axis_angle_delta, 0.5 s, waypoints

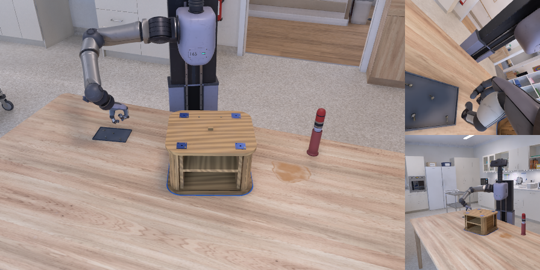R 285 -351 77, 5 5 -100, -62 78 1, 3, tips 15 28 90, 15 51 92, 5 37 62, -8 34 55. Base. Camera 1649 -189 912, -82 11 -56, 13 99 1

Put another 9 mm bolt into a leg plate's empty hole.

position: -2.6 -4.1 -7.8; rotation: -0.69 0.66 0.28 4.4; gripper: 0.3; thumb: -0.1 0.0 0.0; index: 0.0 0.0 0.0; middle: 0.0 0.0 0.0; ring: 0.0 0.0 0.0
base: 0.0 0.0 0.0
